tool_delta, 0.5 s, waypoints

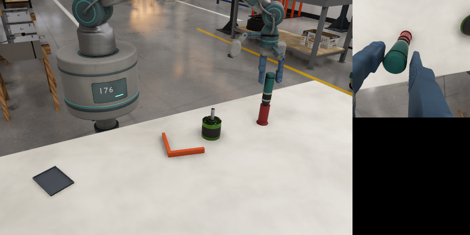R 340 442 1058, 2 100 1, -100 2 6, 48. Base. Camera 635, 0 50 87, 100 -1 0

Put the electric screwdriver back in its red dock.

R499497439500500500500
